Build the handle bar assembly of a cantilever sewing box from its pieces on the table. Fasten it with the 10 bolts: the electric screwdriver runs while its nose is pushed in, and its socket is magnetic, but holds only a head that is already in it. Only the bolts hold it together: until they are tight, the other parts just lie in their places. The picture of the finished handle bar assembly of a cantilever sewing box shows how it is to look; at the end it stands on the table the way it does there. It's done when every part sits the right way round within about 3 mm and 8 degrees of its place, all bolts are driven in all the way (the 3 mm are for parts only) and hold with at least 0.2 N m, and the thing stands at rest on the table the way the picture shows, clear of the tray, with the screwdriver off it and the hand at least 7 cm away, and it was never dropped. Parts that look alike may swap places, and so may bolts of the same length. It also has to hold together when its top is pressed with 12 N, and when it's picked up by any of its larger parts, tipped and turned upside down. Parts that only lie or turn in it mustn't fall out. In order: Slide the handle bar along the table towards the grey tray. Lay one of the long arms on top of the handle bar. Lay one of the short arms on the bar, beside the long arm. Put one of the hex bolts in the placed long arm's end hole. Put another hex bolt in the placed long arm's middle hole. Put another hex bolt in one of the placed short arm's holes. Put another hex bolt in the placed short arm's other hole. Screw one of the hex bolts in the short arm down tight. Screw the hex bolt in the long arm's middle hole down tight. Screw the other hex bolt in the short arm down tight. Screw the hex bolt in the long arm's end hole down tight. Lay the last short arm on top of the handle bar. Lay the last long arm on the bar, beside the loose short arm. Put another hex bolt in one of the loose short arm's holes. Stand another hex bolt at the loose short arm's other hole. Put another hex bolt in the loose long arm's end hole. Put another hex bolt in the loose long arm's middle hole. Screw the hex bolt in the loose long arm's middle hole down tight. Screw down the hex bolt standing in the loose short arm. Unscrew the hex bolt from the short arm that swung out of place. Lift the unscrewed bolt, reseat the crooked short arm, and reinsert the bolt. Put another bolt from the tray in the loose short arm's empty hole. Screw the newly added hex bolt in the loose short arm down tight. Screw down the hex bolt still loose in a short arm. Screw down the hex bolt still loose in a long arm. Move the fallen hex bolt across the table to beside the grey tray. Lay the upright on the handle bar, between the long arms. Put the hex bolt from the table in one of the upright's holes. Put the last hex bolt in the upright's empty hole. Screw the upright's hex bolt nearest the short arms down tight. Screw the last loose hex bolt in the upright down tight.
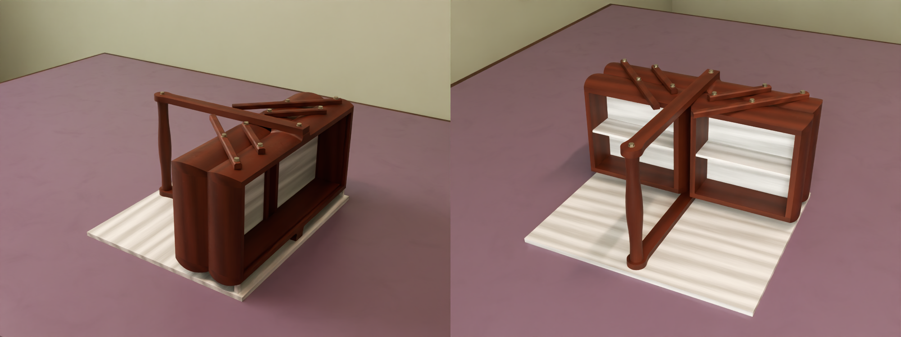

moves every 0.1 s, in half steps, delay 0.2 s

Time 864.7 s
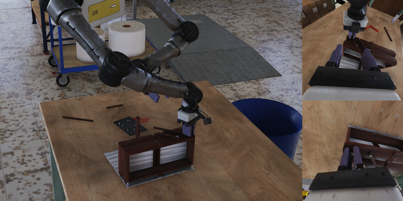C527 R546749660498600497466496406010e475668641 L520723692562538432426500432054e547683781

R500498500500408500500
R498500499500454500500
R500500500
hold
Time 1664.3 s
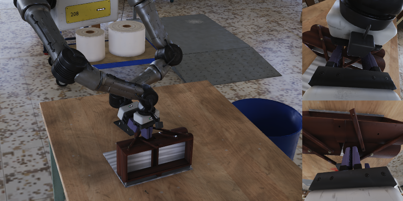C527 R502749655498600498424497435005e435663634 L500740659562537431426500433054e527698748

L502502501502500501460
L499502502
L497502503500500500460
L496502505500500500460
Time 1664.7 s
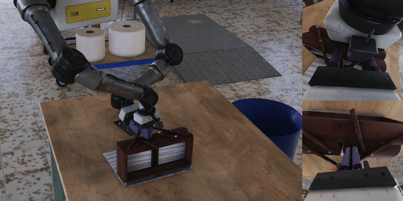C527 R502749655498600498424497435005e435663634 L501741658562538431426499433042e527698748

L498502506500500500466
hold
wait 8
R483544507502504501500 L499502507500502500500
R483544507502518501500 L502502507500516500500
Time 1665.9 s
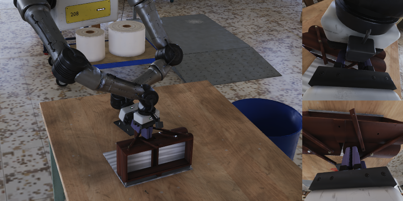C527 R502749655497600498424497435004e435663635 L501741658562537431425500433032e527698748

R483544507502532501500 L502502507500530500500
R485544505502538501500 L503502508500536500500
R485544505502538501500 L503502508500536500500
R485544505502538501500 L505500507500536500500e550466512
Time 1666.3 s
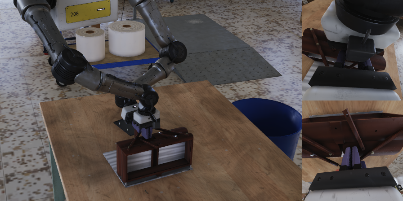C527 R502749655497600498413497450004e434664635 L502741659548537420414500448032e535694751

R485544505502538501500 L505500507500536500500
R485544505502538501500 L505500507500536500500
R485544505502538501500 L503500505500536500500
R485544505502538501500 L505500504500536500500
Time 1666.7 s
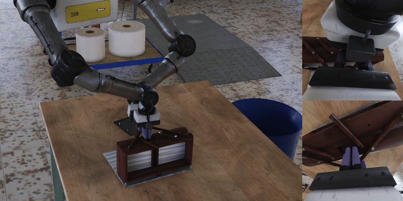C527 R502749656496600499403496476004e433666635 L503741659524537410403500474032e544687753

R485542505502538501500 L506500505500536500500
R485542505503538500500 L507500504500536500500
R485544505501538498500e492522512 L507500504500536500500
R485544505500538500500 L507500504499536502500
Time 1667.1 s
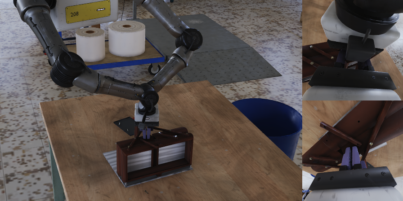C527 R503749656496600500400496504004e432668636 L504741659498537407400500502032e551681755

R485544505500536500500 L509498502499536502500
R485544505501532498500 L509498502500532500500e511490509
R485544505501528498500 L509498502500528500500e511486499
R485544505500528500500 L507498501500526500500
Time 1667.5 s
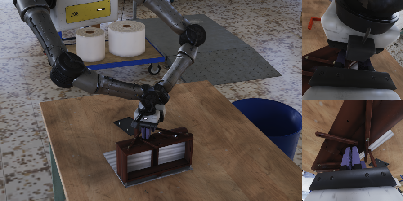C527 R503749656497600502405496530004e432669636 L505741659474537411404500528032e554678757

R485544505500532500500 L507498501500528500500
R485544505500534500500 L507498501500532500500
R485544505500536500500 L506498500500534500500
R485544505500534500500 L507498501502532501500
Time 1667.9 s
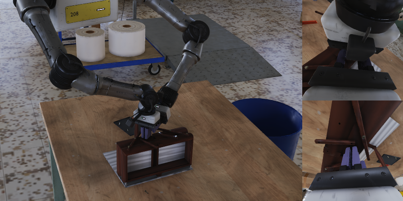C527 R503749657498600503416497554004e431670637 L506741659452537421414500552032e558668747

L506498502502520501500
R485544505499506502500
hold
hold
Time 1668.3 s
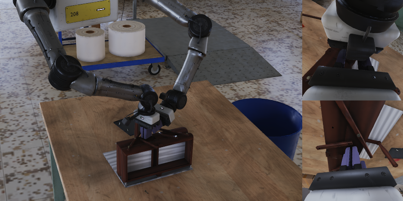C527 R504749657498600504423496563004e430671637 L507741659442537427421499562032e559660736

hold
L505498504500500500522
hold
hold
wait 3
